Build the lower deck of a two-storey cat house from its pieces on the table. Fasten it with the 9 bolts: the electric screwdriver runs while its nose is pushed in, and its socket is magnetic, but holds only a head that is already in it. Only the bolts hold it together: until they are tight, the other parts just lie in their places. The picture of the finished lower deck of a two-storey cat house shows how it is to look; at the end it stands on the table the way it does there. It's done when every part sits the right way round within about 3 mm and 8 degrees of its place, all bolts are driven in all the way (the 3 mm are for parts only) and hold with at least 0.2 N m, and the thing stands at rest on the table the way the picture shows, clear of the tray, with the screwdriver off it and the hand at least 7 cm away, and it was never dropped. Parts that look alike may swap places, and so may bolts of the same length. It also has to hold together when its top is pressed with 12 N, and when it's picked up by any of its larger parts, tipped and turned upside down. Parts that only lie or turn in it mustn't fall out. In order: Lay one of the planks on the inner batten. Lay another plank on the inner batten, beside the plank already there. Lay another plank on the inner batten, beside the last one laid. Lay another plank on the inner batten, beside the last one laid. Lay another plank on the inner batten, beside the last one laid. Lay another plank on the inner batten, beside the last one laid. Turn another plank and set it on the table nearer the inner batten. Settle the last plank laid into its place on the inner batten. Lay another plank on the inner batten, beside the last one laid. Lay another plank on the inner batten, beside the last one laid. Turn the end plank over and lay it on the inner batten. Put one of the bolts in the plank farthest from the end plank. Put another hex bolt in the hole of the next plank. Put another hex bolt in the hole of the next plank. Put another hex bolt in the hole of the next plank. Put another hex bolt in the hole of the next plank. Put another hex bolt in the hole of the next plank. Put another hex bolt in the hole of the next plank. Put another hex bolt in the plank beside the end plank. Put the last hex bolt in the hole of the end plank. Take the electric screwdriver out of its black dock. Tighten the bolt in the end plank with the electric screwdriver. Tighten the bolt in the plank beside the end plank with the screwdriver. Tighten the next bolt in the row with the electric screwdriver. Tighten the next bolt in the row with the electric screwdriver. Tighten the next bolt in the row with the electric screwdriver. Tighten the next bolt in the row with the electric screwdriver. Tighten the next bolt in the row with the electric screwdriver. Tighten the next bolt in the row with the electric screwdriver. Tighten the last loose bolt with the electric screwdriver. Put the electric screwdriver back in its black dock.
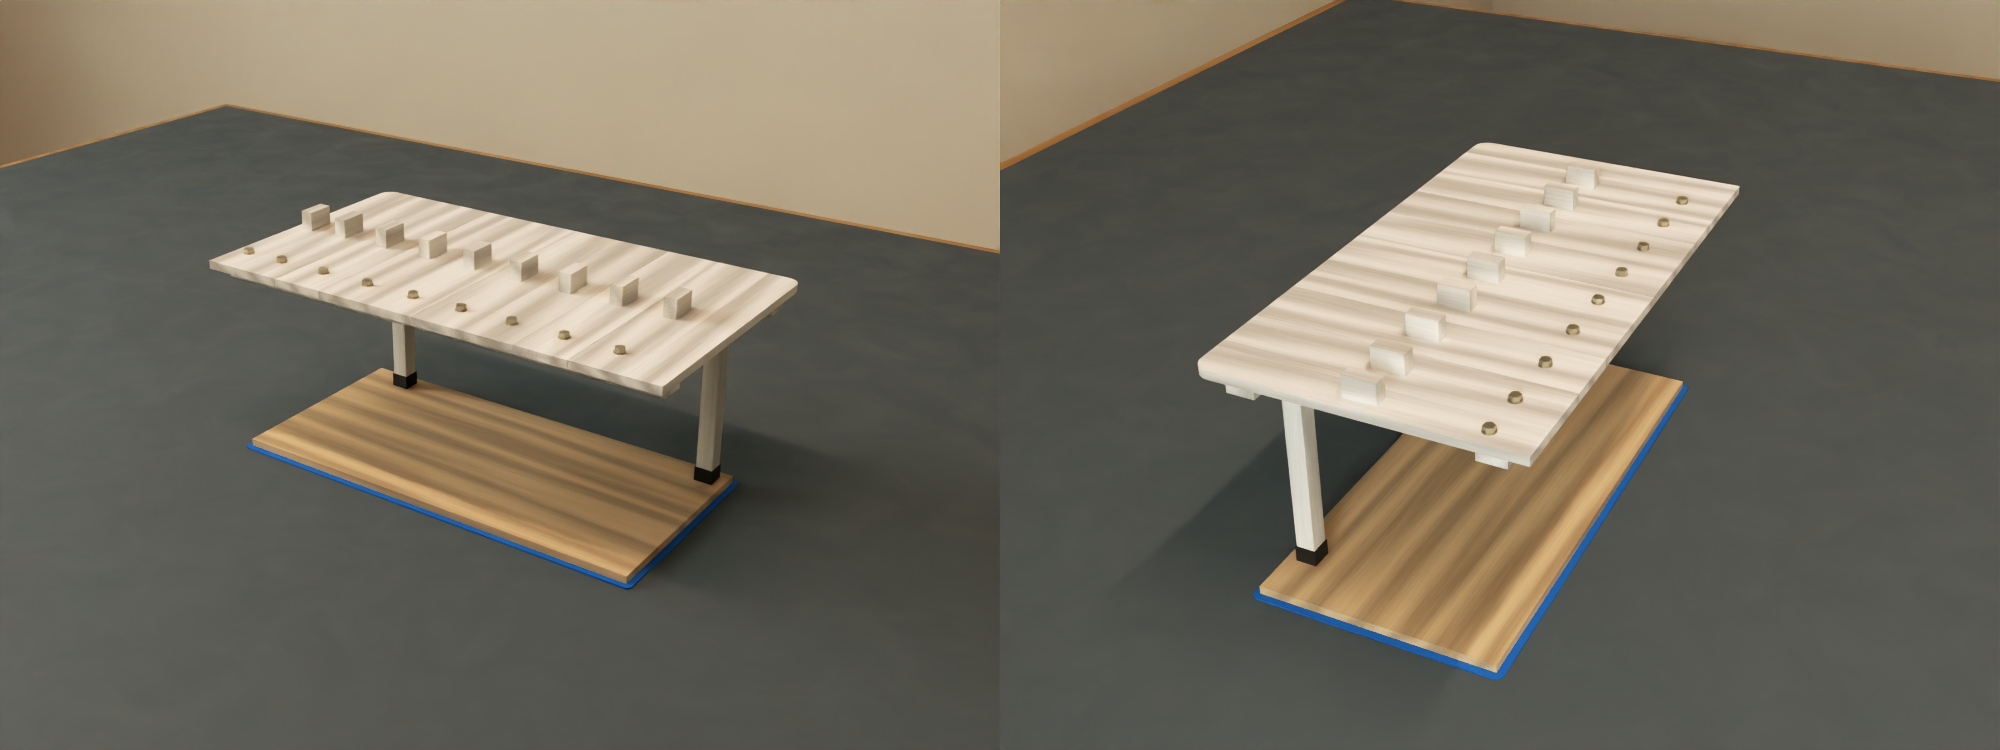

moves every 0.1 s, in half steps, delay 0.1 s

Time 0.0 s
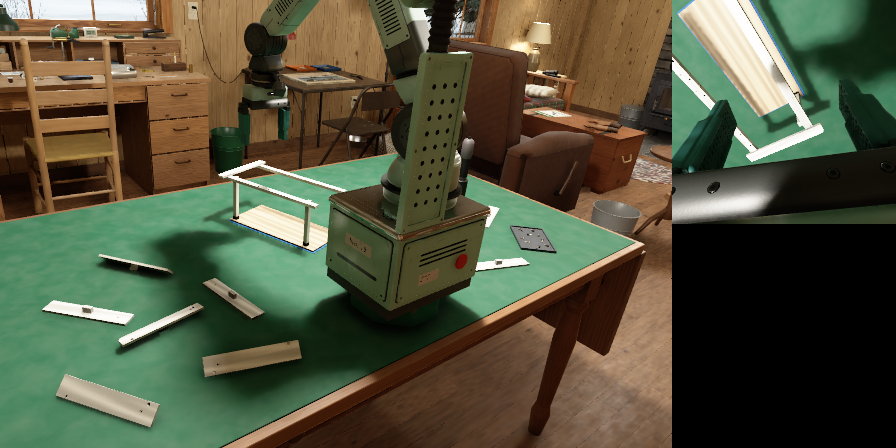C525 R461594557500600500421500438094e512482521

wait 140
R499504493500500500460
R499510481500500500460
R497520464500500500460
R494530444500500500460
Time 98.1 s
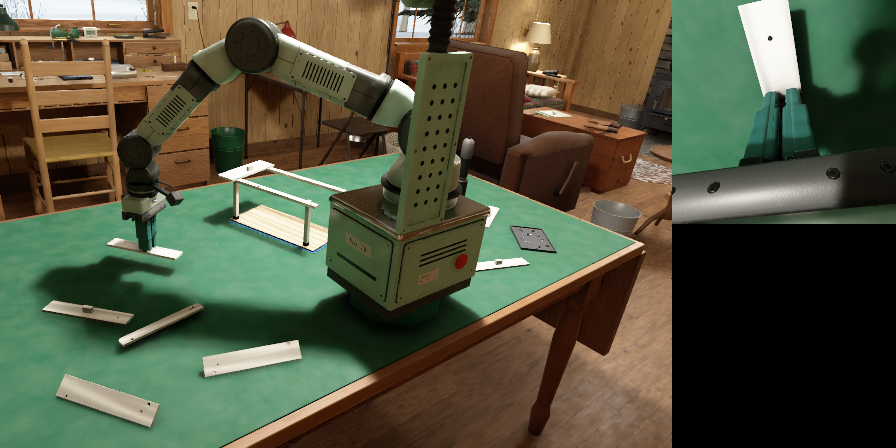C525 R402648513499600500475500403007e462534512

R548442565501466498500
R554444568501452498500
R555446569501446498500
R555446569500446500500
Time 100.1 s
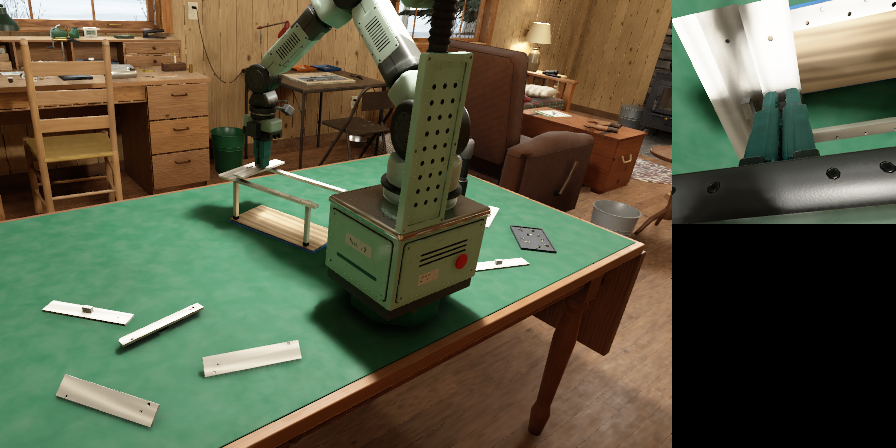C525 R456621587500600500584500445007e511508560

R500512500
R500506500500498500500
R500502500
hold
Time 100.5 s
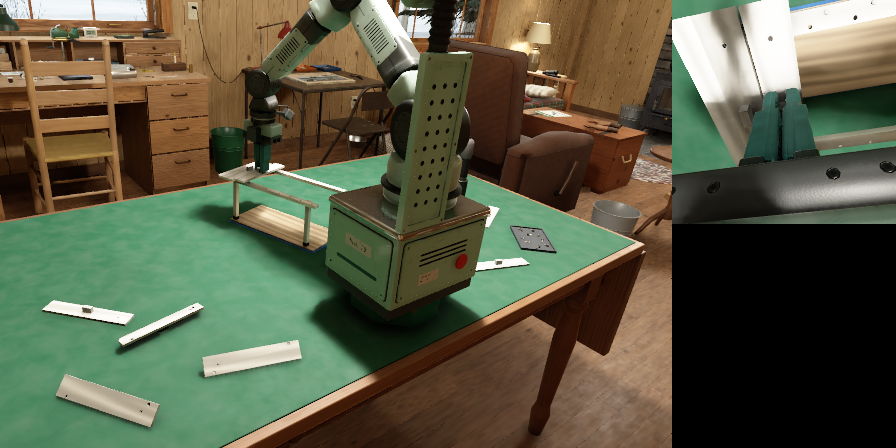C525 R456623587500600500584500446007e510509561

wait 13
R499502502
R496504503
R496504503
hold
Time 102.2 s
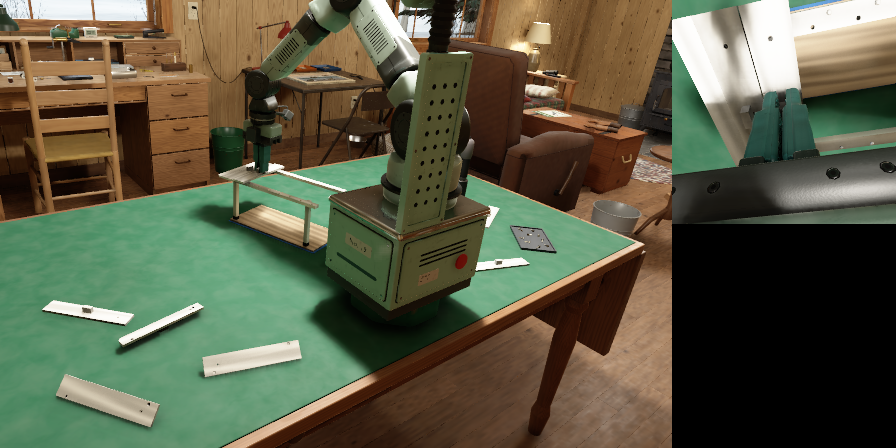C525 R456624588500600500584500446007e510510562

R499502502
R501504503
R501504503
hold
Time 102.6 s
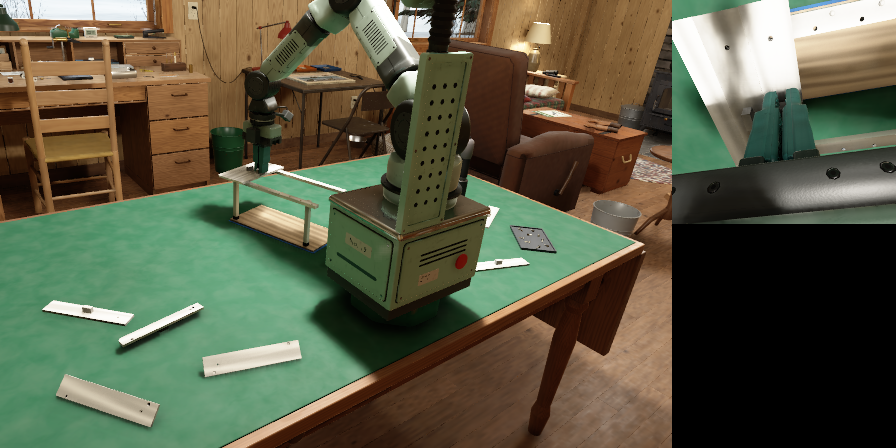C525 R456624588500600500584500446007e510510562

R502504501
hold
R500504500
hold
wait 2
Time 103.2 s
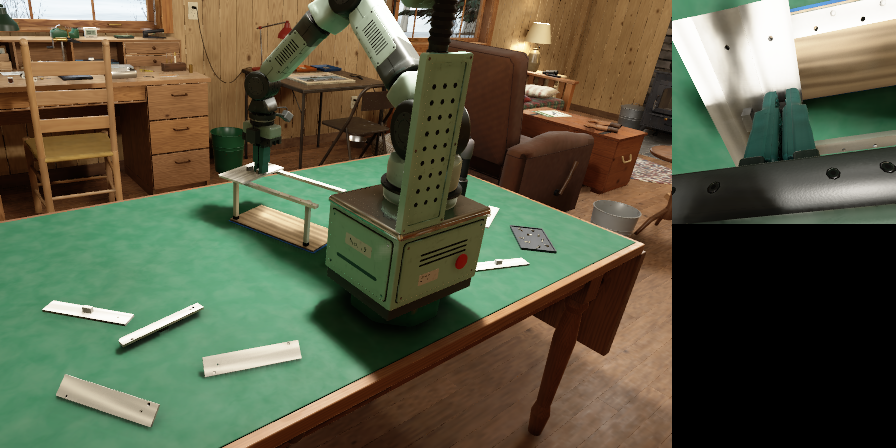C525 R456624588500600500584500446007e510510562

hold
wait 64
R502504501500502500514
R502504501500502500512
hold
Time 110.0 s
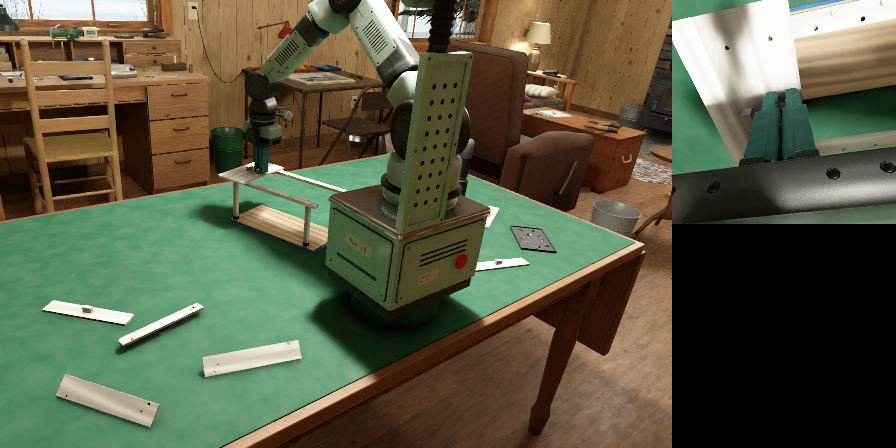C525 R456624588500600500584500446007e510510562

hold
R498498499
R500488500
R502474501500500500523
R515458506
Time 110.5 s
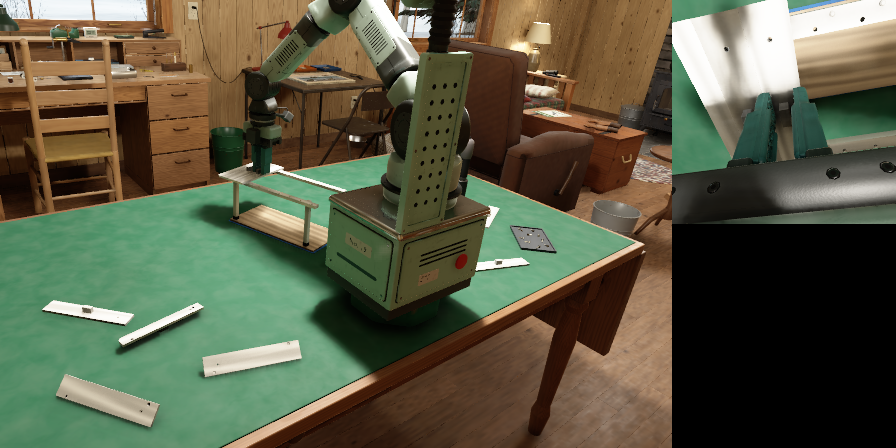C525 R456624588500600500584500445019e510510562

R530446512500498500500
R558452518500494500500
R585470524500486500500
R600492525500478500500
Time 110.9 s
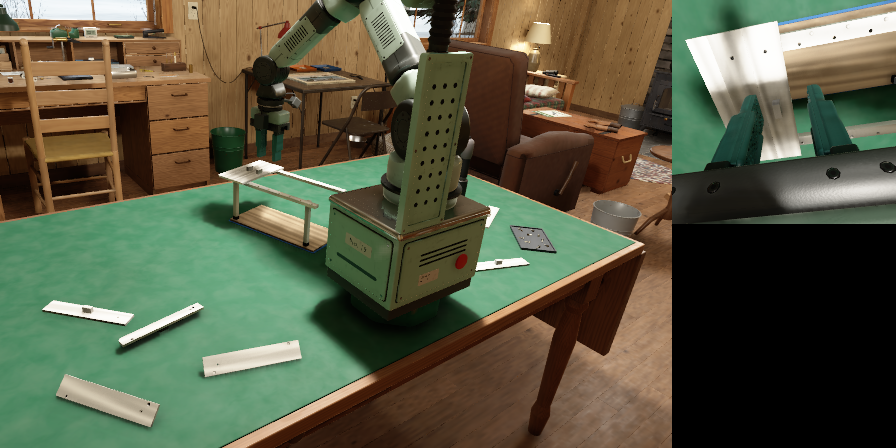C525 R463614591500600500585500447042e518503560

R605506526500470500500
R605518521498468499500
R601524519500468500500
R606528519500466500500
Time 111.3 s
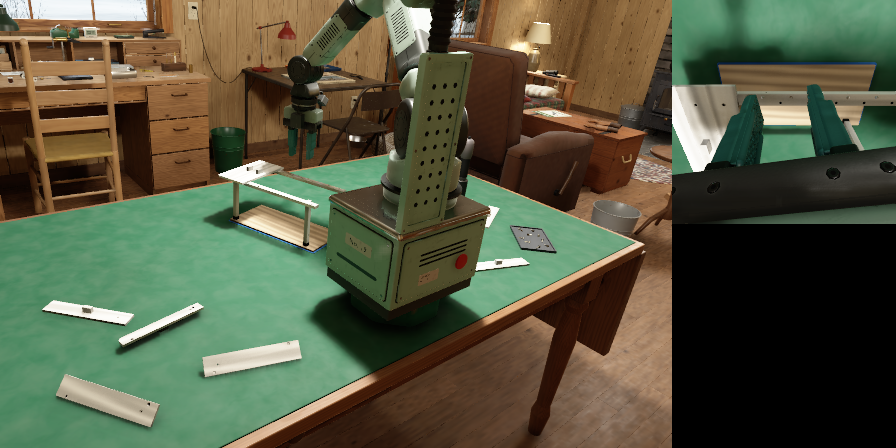C525 R484615596500600500594500465042e533500561

R601526519501468498500
R600526521501468498500
R600524521500466500500
R604524518500466500500
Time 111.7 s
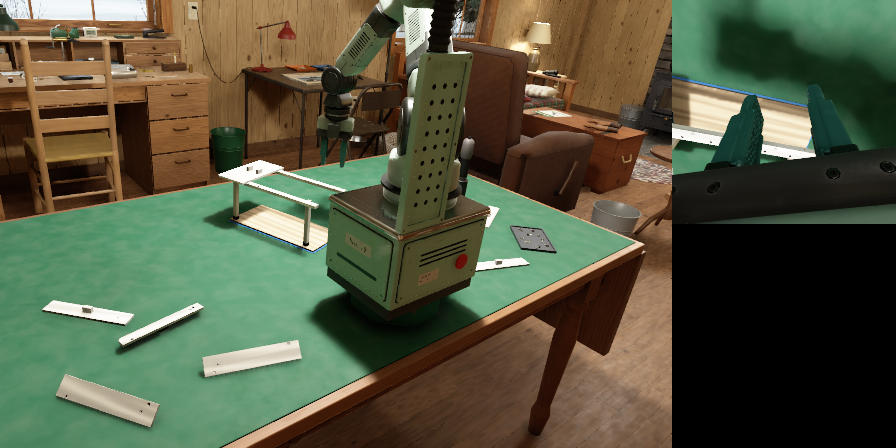C525 R504620600500600500599500486042e547501564

R603526516500468500500
R602530517500468500500
R603534520501466498500
R598538522501466498500
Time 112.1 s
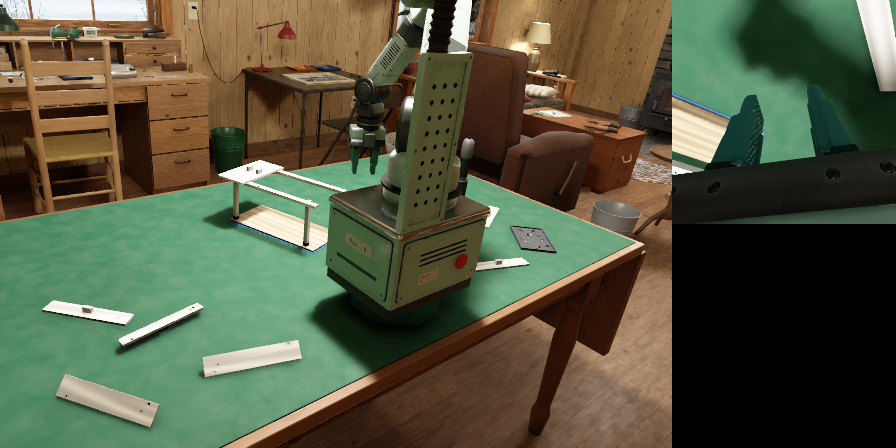C525 R529626604500600500599500514042e563504565

R595540522500468500500
R591544521500474500500
R587548516500482500500
R568550512501490498500
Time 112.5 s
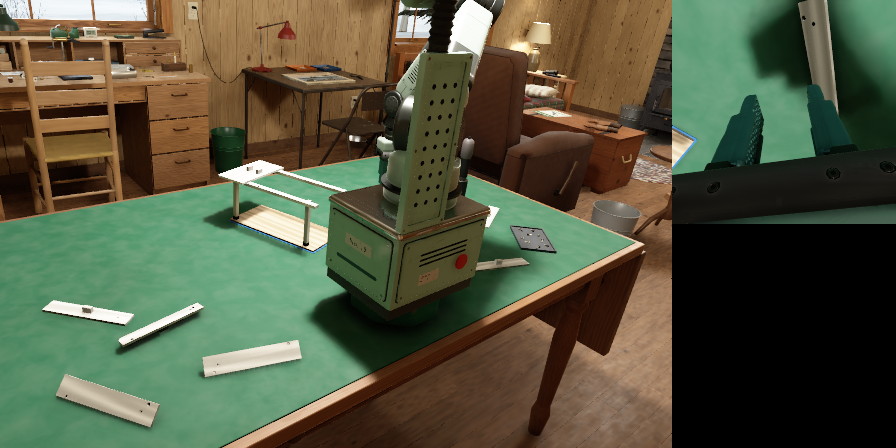C525 R549635609500600500593500536042e578512567

R541548509
R520540504
R506526501
R498514499500500500500
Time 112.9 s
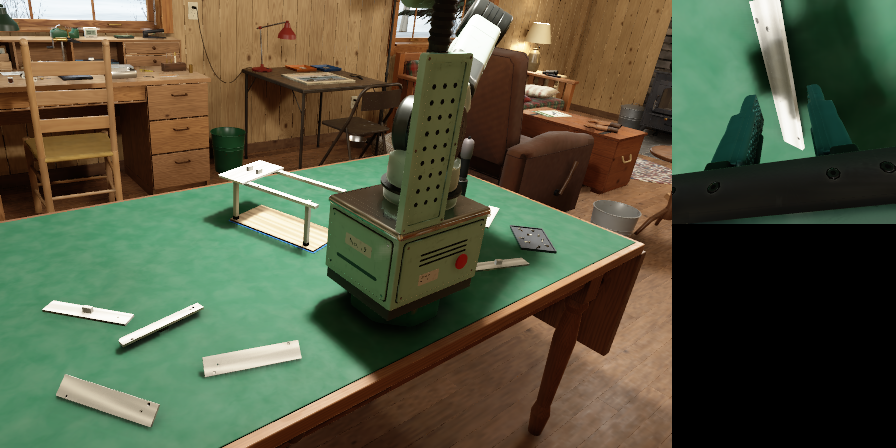C525 R560645611500600500591500541042e583520570

R498506499
hold
R500500500
hold
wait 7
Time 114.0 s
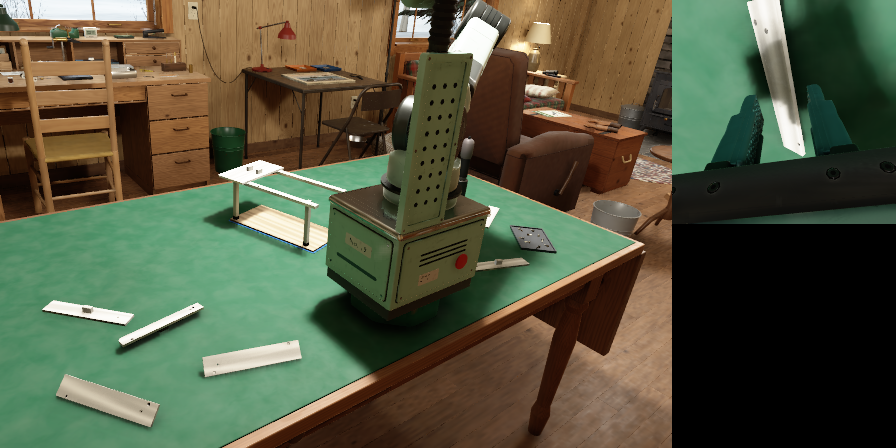C525 R560647611500600500591500541042e583521571

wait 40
R498502504500500500495
R497506510
R495514518
R495524525500500500495
R496530520
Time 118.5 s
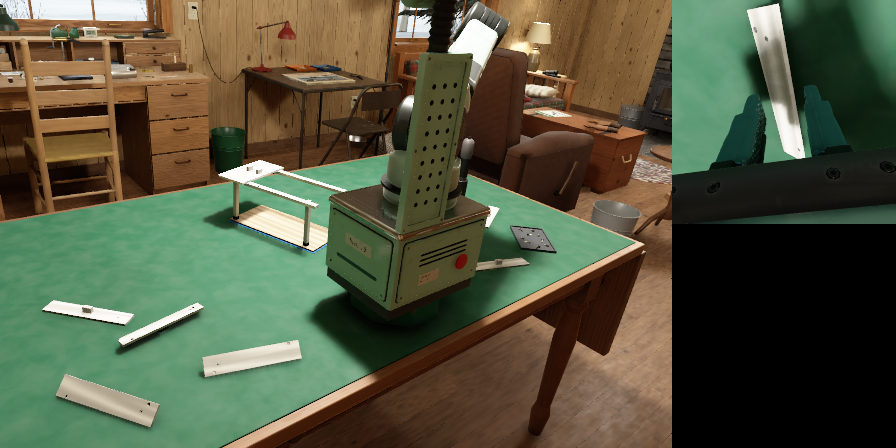C525 R559648613500600500591500541037e583523572

R498530512
R500526504
R499518502
R499508502
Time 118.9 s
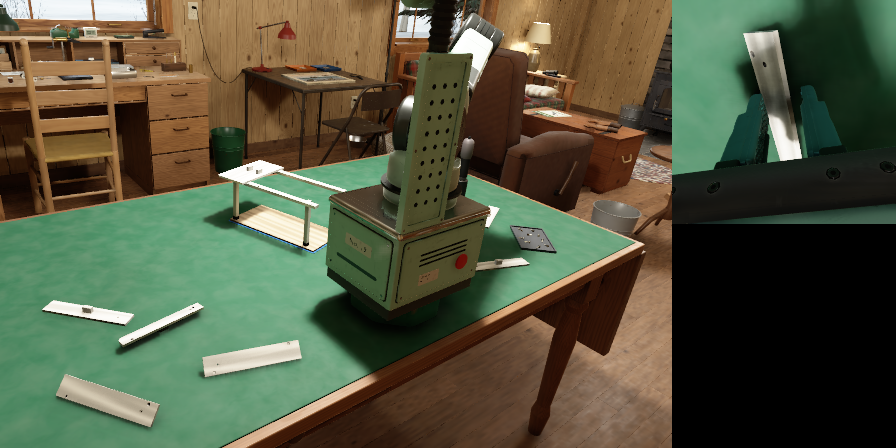C525 R559655616500600500591500541032e582529575

hold
R500502500
R500502500500500500495
R500500500
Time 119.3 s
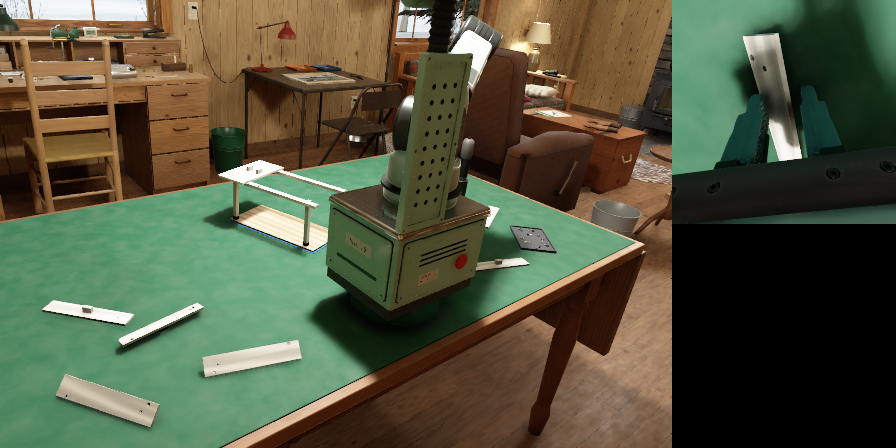C525 R558656616500600500591500541032e582530576

hold
R500500500500500500495
hold
R502500501500500500495
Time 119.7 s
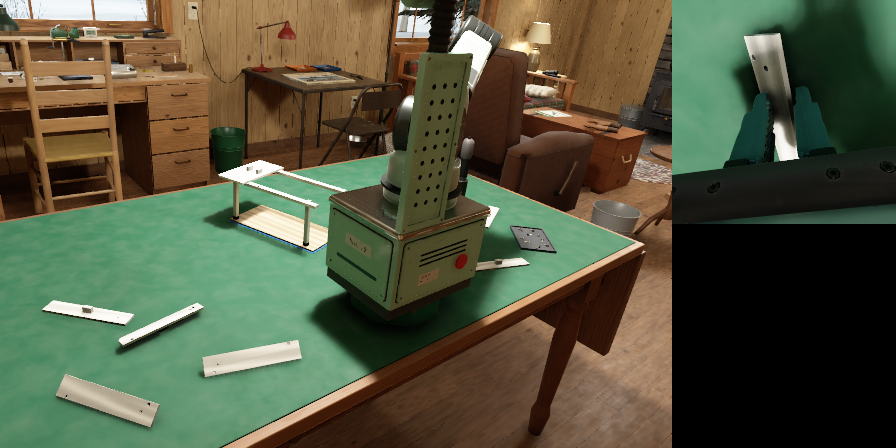C525 R558656616500600500591500541022e582530576

hold
R502502501500500500495
R500502500
hold
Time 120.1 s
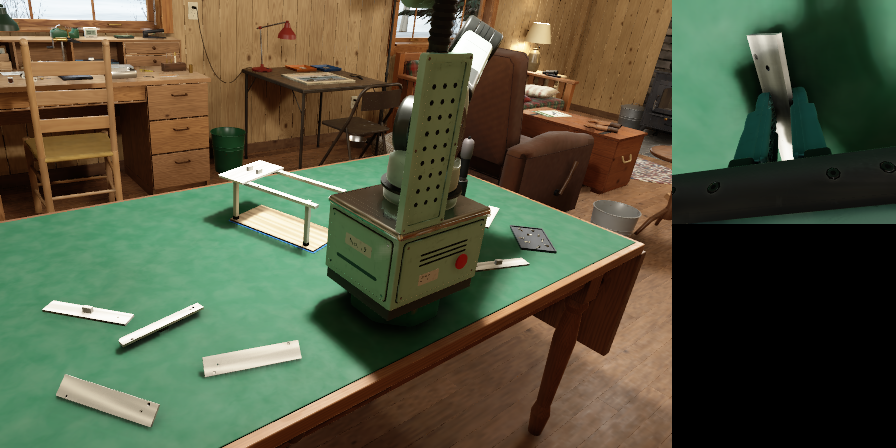C525 R558656616500600500591500541017e582530575

R500504500501500498495
hold
R502504501500500500505
hold
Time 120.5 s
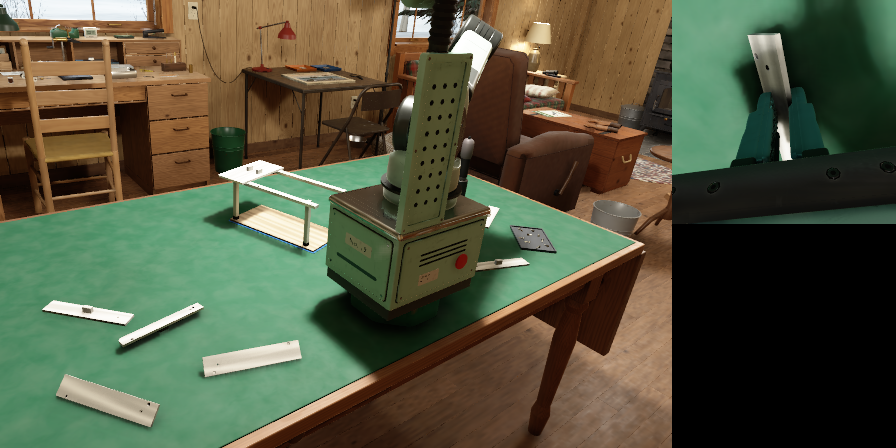C525 R558655616500600500591500541015e582530575

R503502499501500498505
R503500499
R504498500501500498505
R503498499500500500505
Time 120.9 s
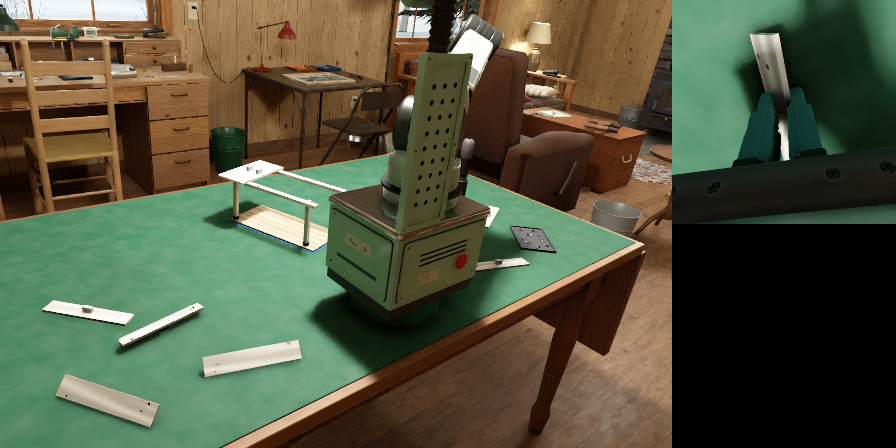C525 R558655616500600500591500541013e582529575

R502498501500500500505
R500498500501500498505
R500498500501502498505
R500498500500502500505
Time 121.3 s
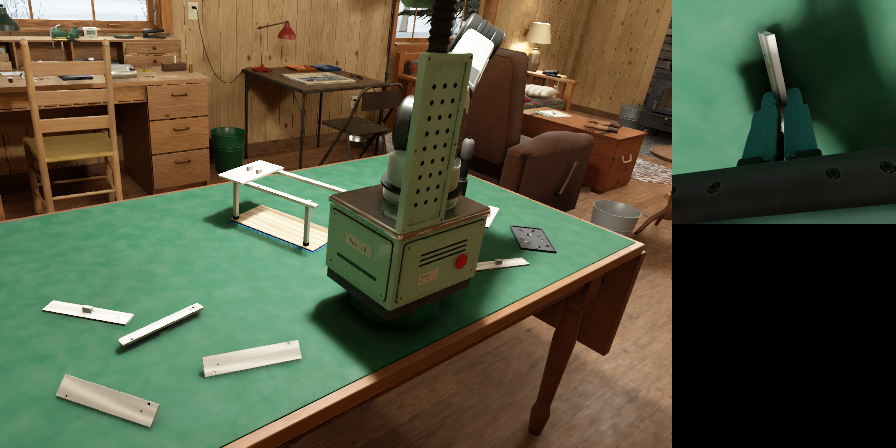C525 R559654616500600500591500541009e582529575

R499500502500500500505
hold
hold
hold
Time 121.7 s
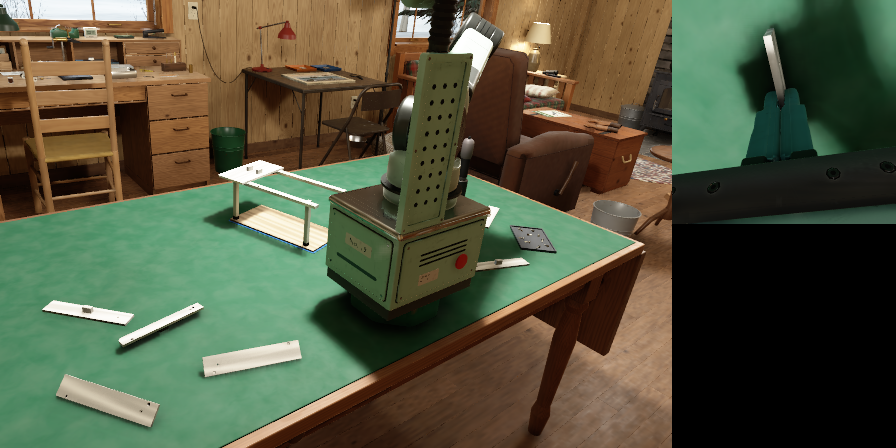C525 R559654616500600500591500540004e582528575

R500500500500500500505
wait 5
R500500500501500498490
R500500500501500494500
R498502499504500489500
R498502499508500482500
R496502498509500475500e415480517
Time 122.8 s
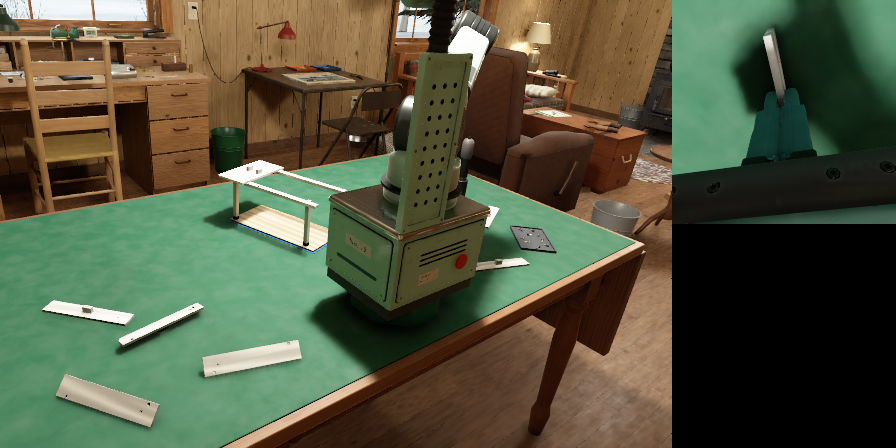C525 R558654616505600502591495540004e578527576

R495504497511500472500
R495504497511500472500
R497504496508500477500
R498504499507500483514
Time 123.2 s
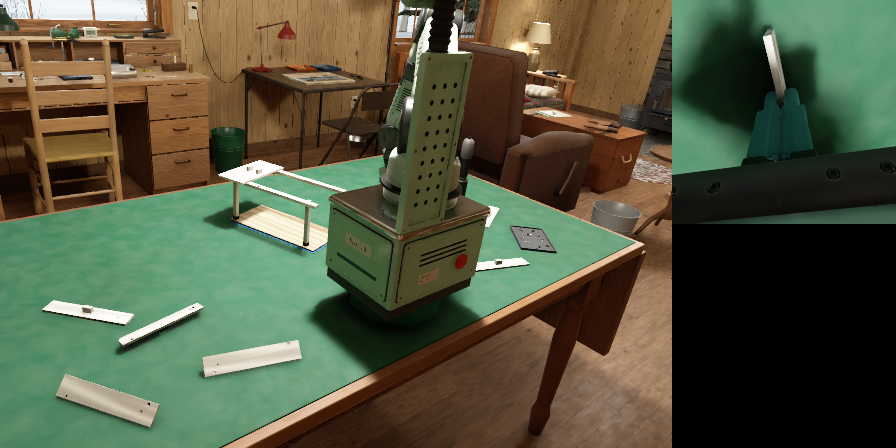C525 R558654616524596511588474539004e556523579

R500504500503500490506
hold
hold
R499500497500500500505
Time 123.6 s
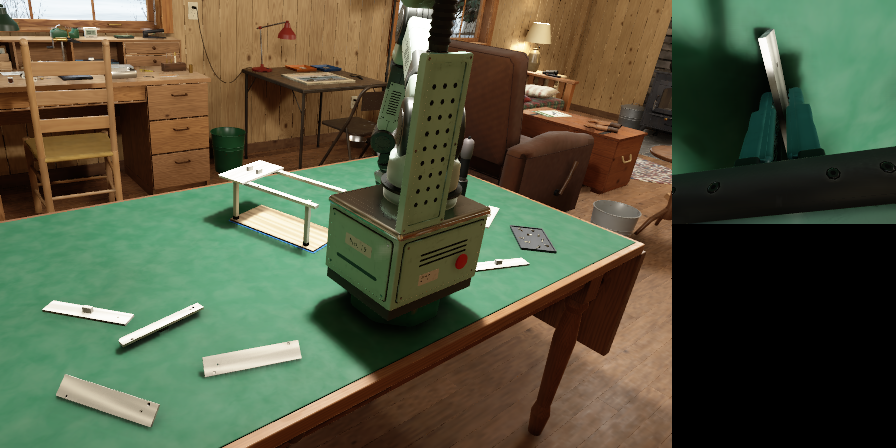C525 R557654616532594514586465538010e548523580

R496502498
R495506497500500500512
R493508496
R489508494500500500505
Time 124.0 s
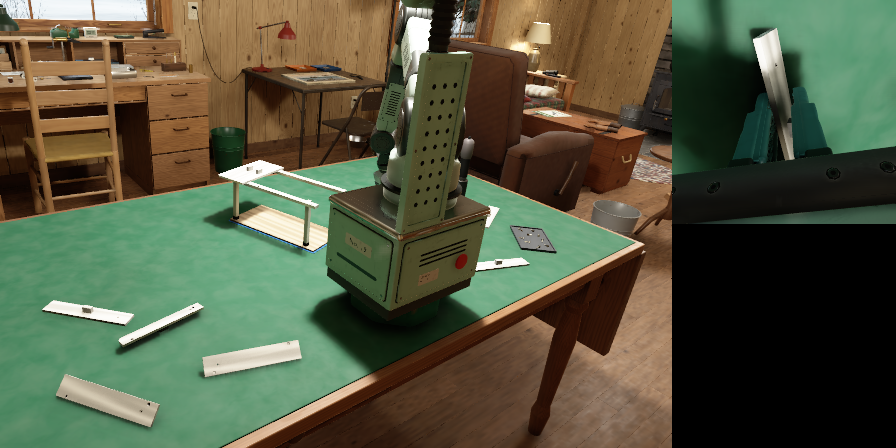C525 R557655615532594514586465538022e548523580

R489506496
R489504496500500500503
R489500494
R492496493499500502512
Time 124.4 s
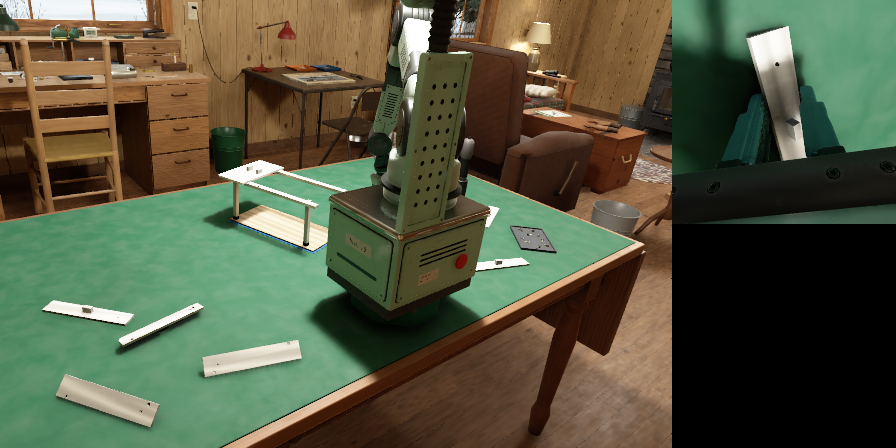C525 R554656614532594514586465538030e545524580

R497486496497500505500
R504478493495500513500
R511478488489500524500
R517482482485500531500
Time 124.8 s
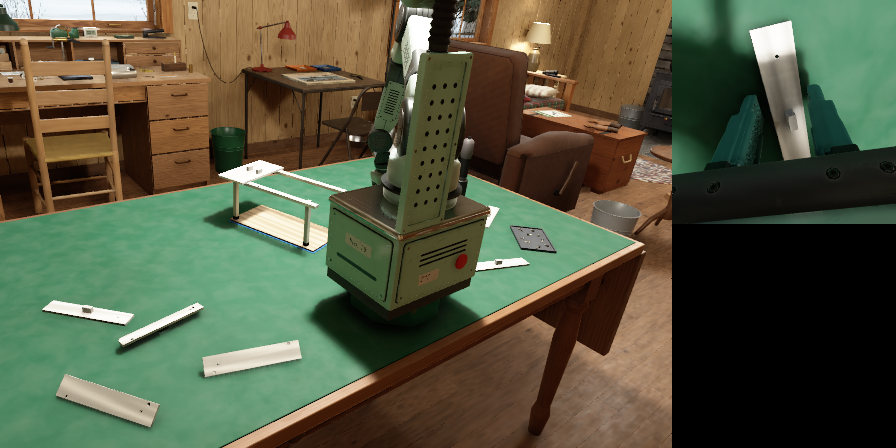C525 R554654613527595512587470538042e549521579

R518482480486500533500
R517480482487500532500
R511478488492500523500
R505480496496500511500
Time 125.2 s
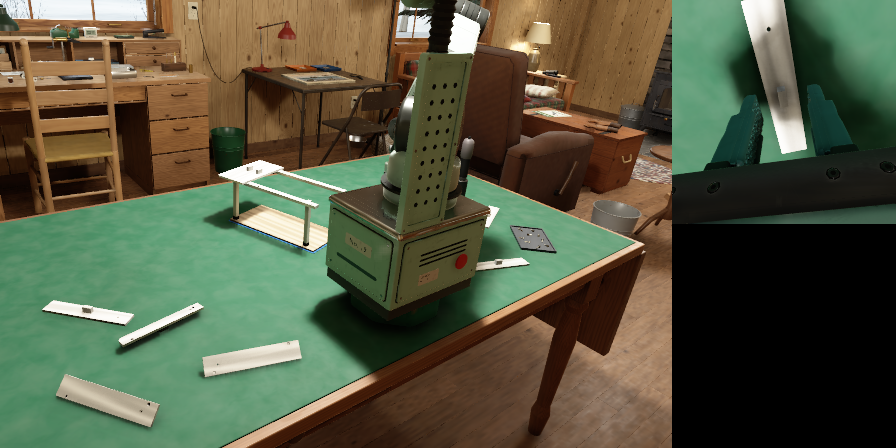C525 R557649609505600502591494540042e575520573

hold
R500496500
hold
hold
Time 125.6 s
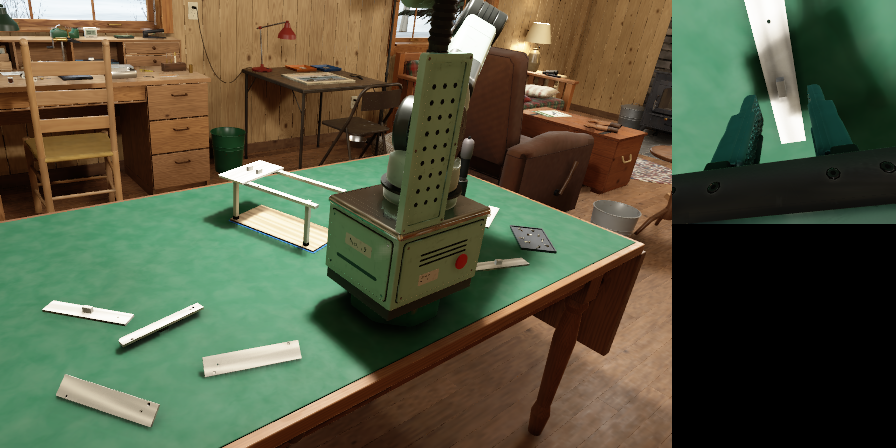C525 R558647608500600500592499540042e581520570

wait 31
R500502500500500500480
R499512502
R500524504
R497536505
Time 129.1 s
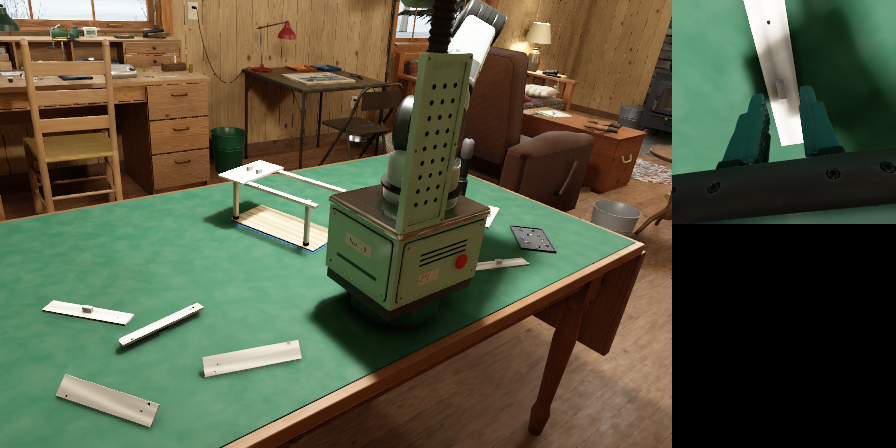C525 R558648609500600500592499540023e581520571

R494540503
R494534503
R498520504
R499510502
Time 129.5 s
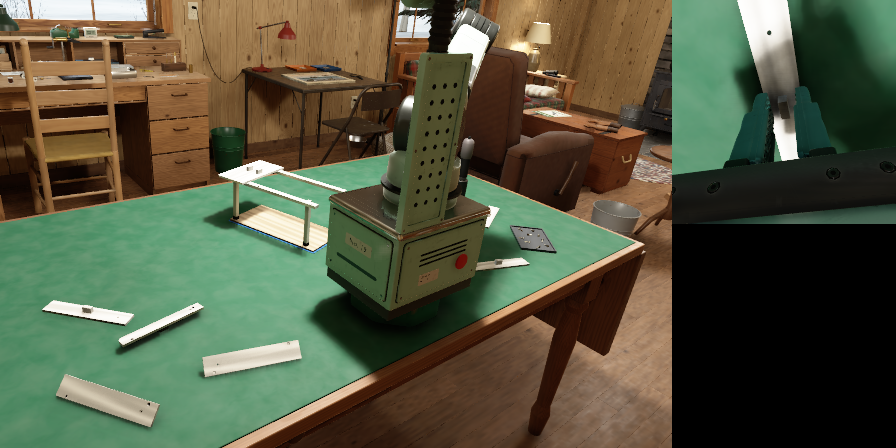C525 R557656609500600500592500540022e579526575

hold
hold
R500498500500500500478
hold
hold
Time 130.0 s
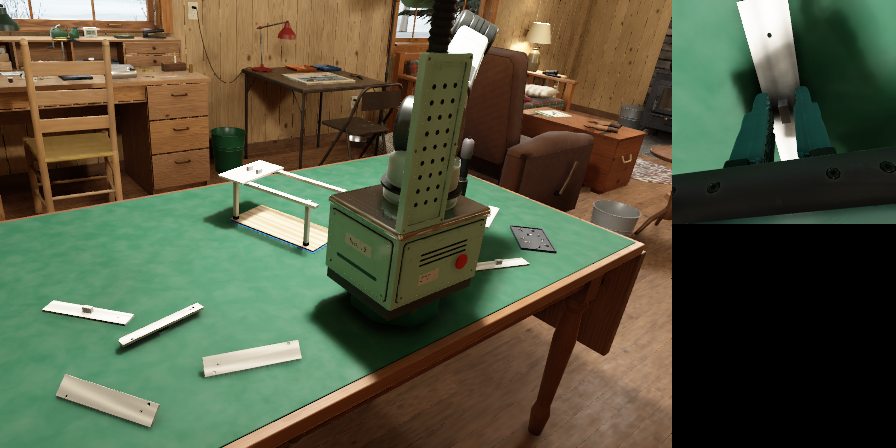C525 R557657610500600500592499540022e579527576

hold
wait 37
R500498500
R499488502
R497472501
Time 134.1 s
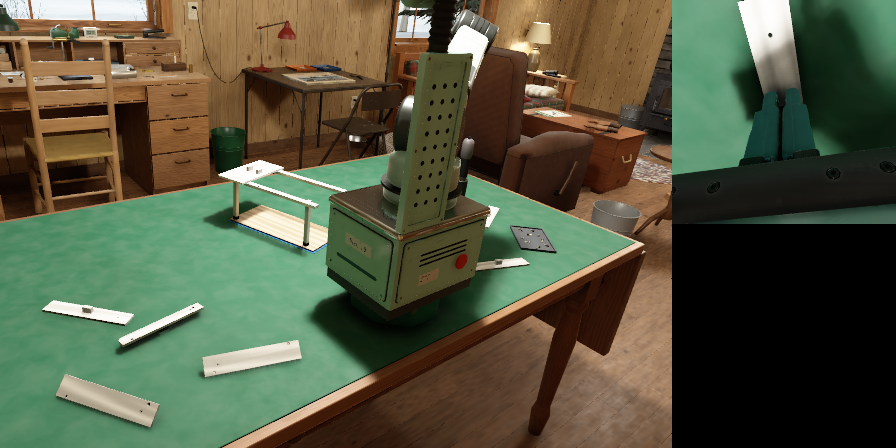C525 R557656610500600500592500540007e579527575

R483452498
R467438493
R447432489
R431430485
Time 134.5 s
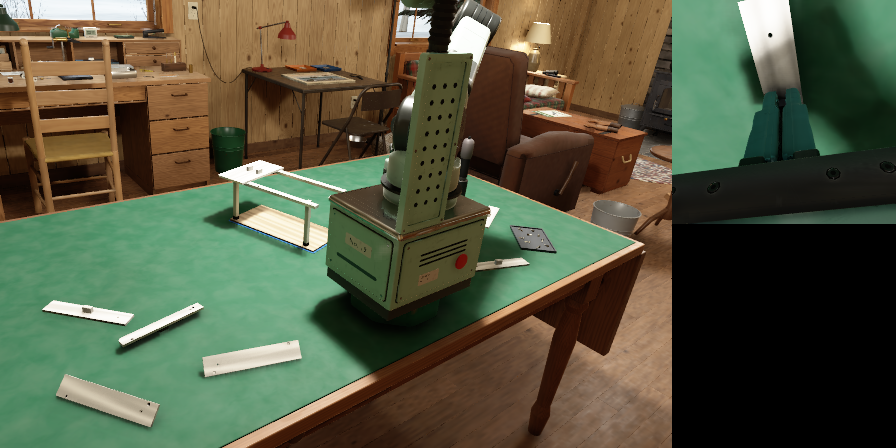C525 R554649609501600500592499540007e578520572

R425432484500502500500
R420434483499508502500
R416434483499518502500
R417438482498528499500
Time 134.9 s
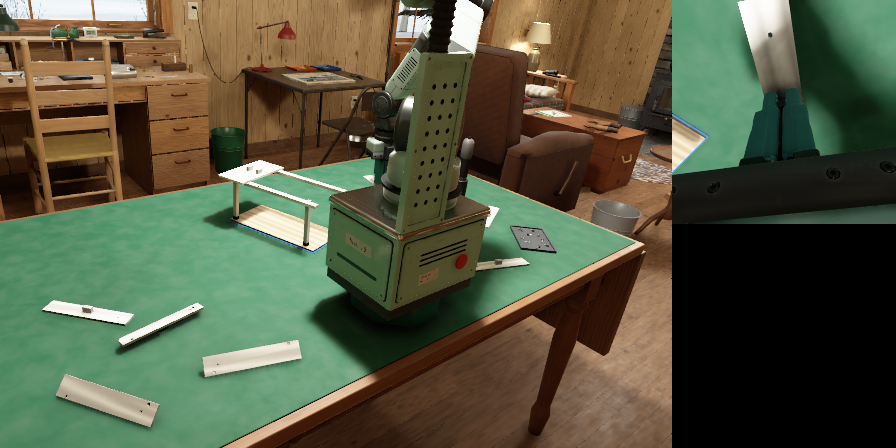C525 R537632606500600501593500538007e569508567

R413444480500534500500
R408448481500538500500
R410454480499538502500
R405456478499540502500
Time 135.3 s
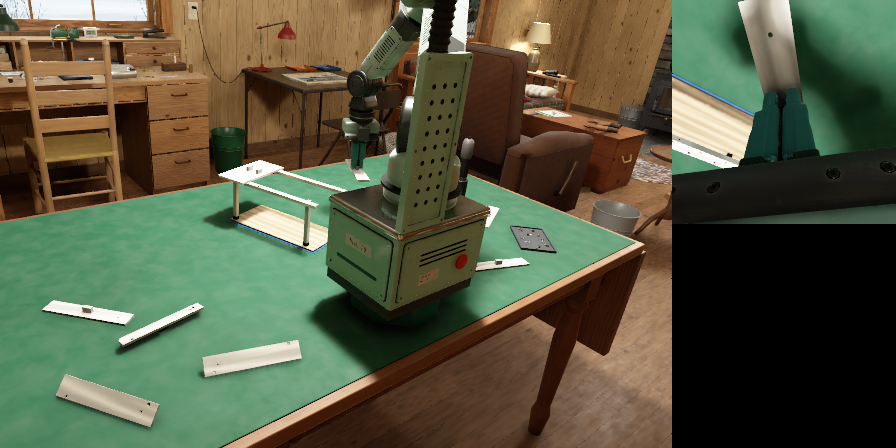C525 R519620602501600501599499515007e556500563

R407464474500538500500
R403470469500538500500
R405482466500538500500
R400490461498538499500
